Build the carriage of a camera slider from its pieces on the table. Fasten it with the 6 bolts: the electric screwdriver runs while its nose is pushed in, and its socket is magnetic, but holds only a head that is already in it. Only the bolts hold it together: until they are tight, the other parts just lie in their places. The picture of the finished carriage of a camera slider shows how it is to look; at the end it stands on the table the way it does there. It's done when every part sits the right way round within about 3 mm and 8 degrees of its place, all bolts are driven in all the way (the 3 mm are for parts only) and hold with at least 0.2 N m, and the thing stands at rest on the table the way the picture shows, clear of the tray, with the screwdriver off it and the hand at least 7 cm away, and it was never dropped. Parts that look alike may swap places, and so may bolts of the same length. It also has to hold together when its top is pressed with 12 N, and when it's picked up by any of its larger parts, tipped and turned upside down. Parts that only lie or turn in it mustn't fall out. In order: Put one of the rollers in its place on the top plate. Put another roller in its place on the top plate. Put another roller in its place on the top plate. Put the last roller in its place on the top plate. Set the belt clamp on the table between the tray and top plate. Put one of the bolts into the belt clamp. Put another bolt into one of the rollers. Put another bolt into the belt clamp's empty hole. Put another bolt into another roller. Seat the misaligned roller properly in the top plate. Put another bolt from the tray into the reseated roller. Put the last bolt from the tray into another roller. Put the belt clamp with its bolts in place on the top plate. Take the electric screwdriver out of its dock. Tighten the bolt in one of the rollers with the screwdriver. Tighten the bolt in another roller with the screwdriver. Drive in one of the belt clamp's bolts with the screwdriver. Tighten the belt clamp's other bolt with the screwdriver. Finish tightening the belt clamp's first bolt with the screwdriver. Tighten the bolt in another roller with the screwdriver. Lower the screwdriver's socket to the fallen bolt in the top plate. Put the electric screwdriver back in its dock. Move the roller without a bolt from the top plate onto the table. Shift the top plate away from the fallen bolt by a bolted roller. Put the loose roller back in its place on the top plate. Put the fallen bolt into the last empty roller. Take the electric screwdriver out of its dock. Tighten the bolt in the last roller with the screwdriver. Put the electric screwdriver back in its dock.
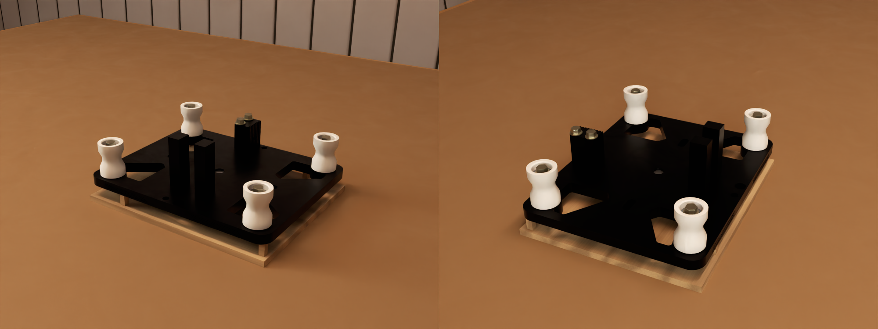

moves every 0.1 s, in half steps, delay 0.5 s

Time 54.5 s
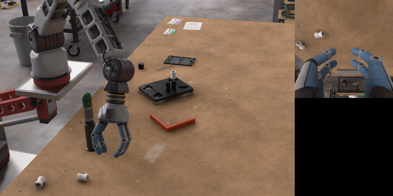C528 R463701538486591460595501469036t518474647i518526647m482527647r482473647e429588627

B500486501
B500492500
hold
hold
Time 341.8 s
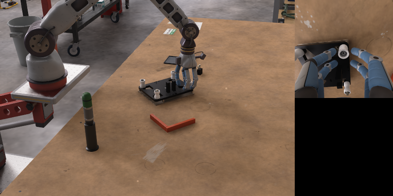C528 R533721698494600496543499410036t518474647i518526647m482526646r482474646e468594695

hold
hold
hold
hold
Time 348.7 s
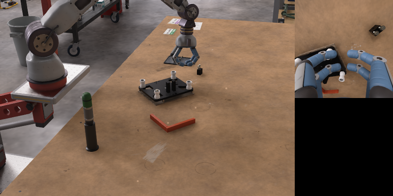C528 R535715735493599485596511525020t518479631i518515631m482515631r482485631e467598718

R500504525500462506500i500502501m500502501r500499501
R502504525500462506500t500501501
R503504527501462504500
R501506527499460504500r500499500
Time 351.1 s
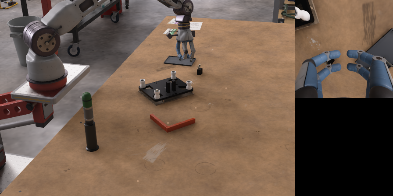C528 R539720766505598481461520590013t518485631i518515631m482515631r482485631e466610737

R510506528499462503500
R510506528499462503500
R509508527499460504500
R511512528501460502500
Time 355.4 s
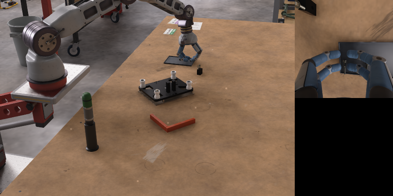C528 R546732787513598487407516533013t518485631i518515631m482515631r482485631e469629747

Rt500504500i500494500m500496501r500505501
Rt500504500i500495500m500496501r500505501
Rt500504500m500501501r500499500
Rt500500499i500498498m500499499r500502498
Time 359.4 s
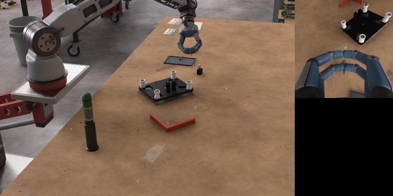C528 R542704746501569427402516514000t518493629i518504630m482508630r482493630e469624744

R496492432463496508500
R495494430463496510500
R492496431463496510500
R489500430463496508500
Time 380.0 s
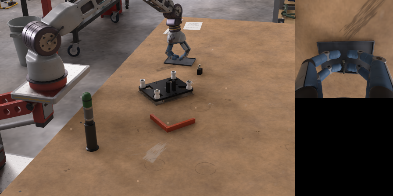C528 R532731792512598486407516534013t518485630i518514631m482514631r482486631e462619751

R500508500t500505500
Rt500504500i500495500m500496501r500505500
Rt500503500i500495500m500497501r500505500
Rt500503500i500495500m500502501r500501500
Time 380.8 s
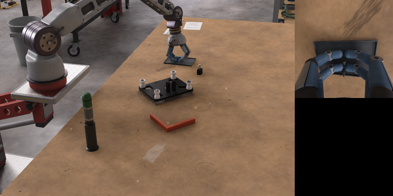C528 R532734793512598487407516534002t518491630i518509631m482508629r482490631e463622751

Rt500504497i500493495m500493497
Rr500508496
Rm500494498
R499504498t500505497i500491495m500490496r500511494
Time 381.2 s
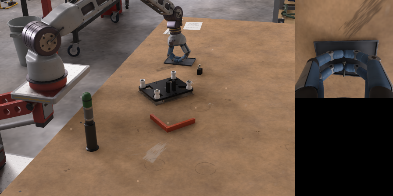C528 R532734793512598487407516534000t518492631i518506631m482509629r482491631e463622751

R499500498t500507496i500489493m500488494r500513492
R499498498
R500496500t500506497i500491495m500490495r500511494
R500494500m500489494r500511494
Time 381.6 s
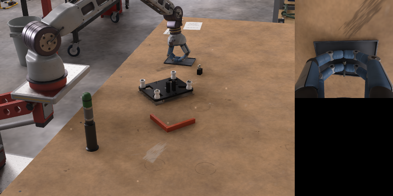C528 R532734793512598487407516534000t518493629i518505629m482508629r482493630e463622751

R500492500t500506496i500490494m500489493r500511493
R499494498i500489493m500488493r500512493
R500494500
R500492500
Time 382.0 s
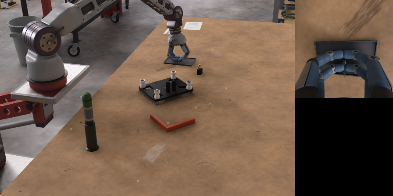C528 R532734793512598487407516534000t518494629i518504629m482508630r482494630e463621751

R500490500t500504497i500493495m500492495r500508495
R498486501t500501499i500497498m500496498r500503498
R498480501m500497498
R500466500
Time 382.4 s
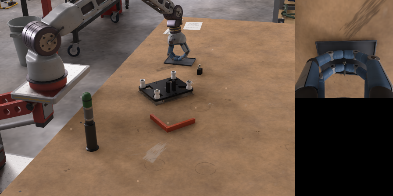C528 R532733792512598486407516534000t518494629i518504629m482507630r482494630e462621751

R501448496496502501500
R492436482489502504500i500497498
R479436463480502509500
R468448443473502513500
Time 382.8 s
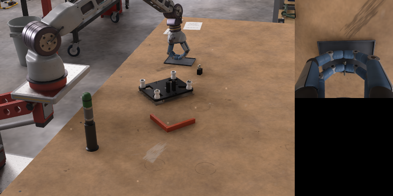C528 R532730793512598486407516534000t518493629i518505629m482507630r482494630e462619750

R463460434469502515500
R461470427465502516500
R460474425464504518500
R459478423462504519500
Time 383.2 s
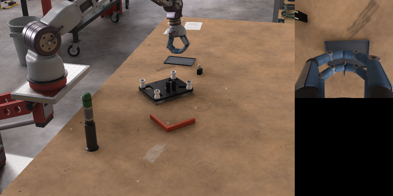C528 R531719790510598481407516534000t518492630i518505629m482507630r482494630e459613749

R460478425463504517500
R458482426463502517500
R460484425463504517500
R461486427461504517500
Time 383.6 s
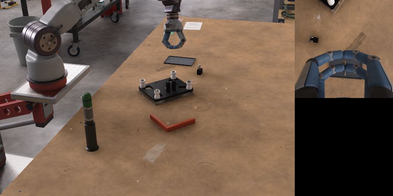C528 R523711775500592461406514532000t518492630i518505629m482507630r482494630e458609747

R461486429463504517500
R462488431464502518500
R464488432464502518500
R465490434464502518500
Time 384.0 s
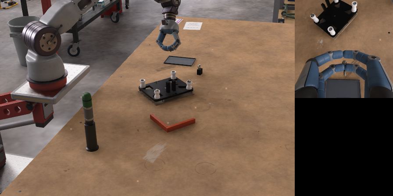C528 R514706759489579439406511531000t518492630i518505629m482507630r482494630e458608747

R461488435463504517500
R459488436463504517500
R461492435463504517500
R465496434465502516500
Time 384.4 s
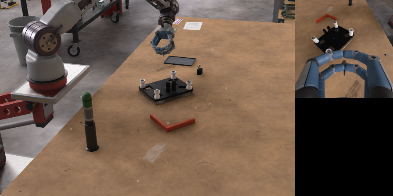C528 R506703744479559422405508531000t518492630i518505629m482507630r482494630e460610746

R463500434465502516500
R463502434467502515500
R464508430471504514500
R466514436479502511500
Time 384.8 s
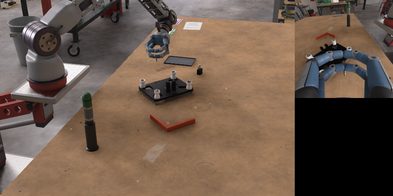C528 R498699730472535411405504531000t518492630i518505629m482507630r482494630e462613745

R470524449487502506500
R479528469494500502500
R491530486
R497520499
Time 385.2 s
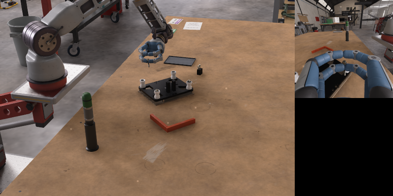C528 R490699716468509406405502532000t518492630i518505629m482507630r482494630e466617743

R500510500
hold
hold
hold
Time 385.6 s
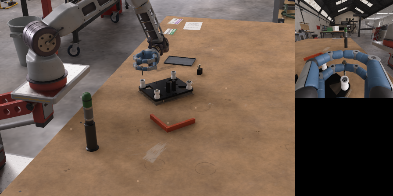C528 R485703707467500406406501533000t518492630i518505629m482507629r482494630e469621742

hold
hold
hold
hold
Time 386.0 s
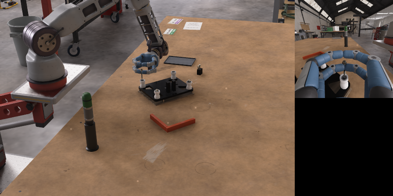C528 R485705707467500406406501533000t518492630i518505629m482507629r482494630e469622742

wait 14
R500504500
R502510499
R502512499
R502512499
R502508499
hold
R500500500
hold
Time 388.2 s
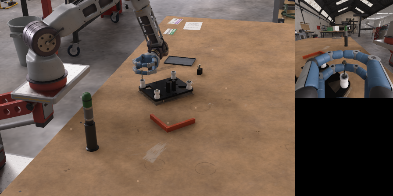C528 R485707707467500406406500533000t518492630i518505629m482507629r482494630e469623742

hold
hold
hold
hold
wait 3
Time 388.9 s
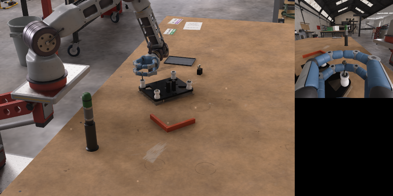C528 R485708707467500406406501533000t518492630i518505629m482507629r482494630e470624742

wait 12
R500504500
R500508500
R500508500
hold
hold
hold
hold
hold
hold
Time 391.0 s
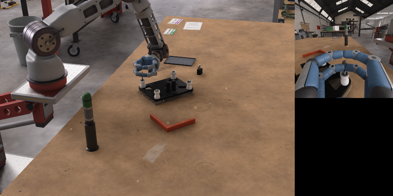C528 R485709707467500406406501533000t518492630i518505629m482507629r482494630e470625743

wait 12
R500504500
R502506499
hold
R500502500
hold
hold
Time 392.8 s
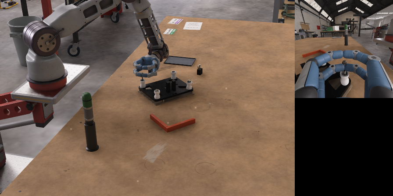C528 R485709706467500406406501533000t518492630i518505629m482507629r482494630e470625743

hold
hold
hold
hold
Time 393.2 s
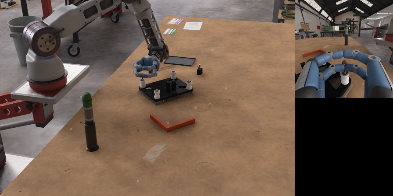C528 R485710706467500406406501533000t518492630i518505629m482507629r482494630e470626743

hold
hold
hold
hold
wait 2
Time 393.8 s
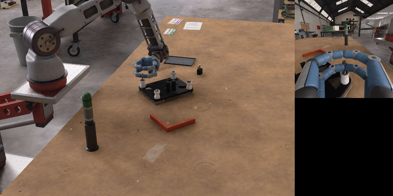C528 R485710706467500406406501533000t518492630i518505629m482507629r482494630e470626743

hold
hold
hold
hold
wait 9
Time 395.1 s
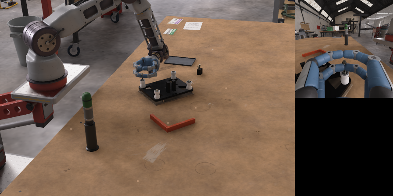C528 R485710706467500406406501533000t518492630i518505629m482507629r482494630e470626743

hold
hold
hold
hold
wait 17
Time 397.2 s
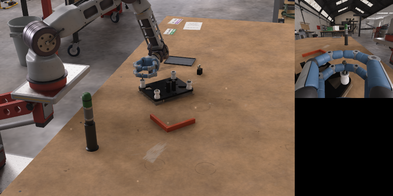C528 R485710706467500406406501533000t518492630i518505629m482507629r482494630e470626743

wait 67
R500502500
R500508500
R500512500
R501512502
Ri500498499m500497499r500502499
Rt500501500i500500499m500499500r500500499
R500500500t500497501i500505501m500503501r500495501
Rt500496501i500506501m500504501r500495501
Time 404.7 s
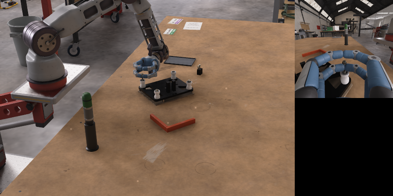C528 R485711706467500406406500533000t518492630i518505629m482507629r482494630e471627743

Rm500505501r500494501
Rt500500501i500501500m500501500r500499500
R501502502t500498500i500503500m500502500r500497500
hold
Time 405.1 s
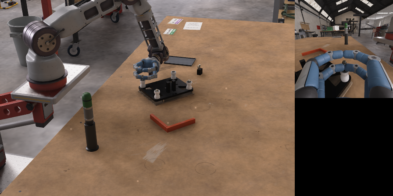C528 R486712707467500406406501533000t518492630i518506629m482507630r482494630e471628743

hold
Rt500500499i500500501r500500501
Rt500498500i500502500m500502500r500498500
hold
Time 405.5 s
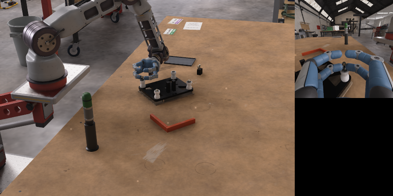C528 R486712707467500406406501533005t518489631i518510630m482511631r482489631e471628743

Rm500502500
Rt500500501m500501500r500500499
R500498500t500498500i500502500m500503500r500498500
R500496500i500502500m500502500
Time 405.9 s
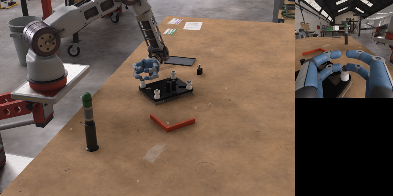C528 R486713707467500406406501533009t518487630i518513631m482512631r482487631e471628743

hold
hold
hold
hold
hold
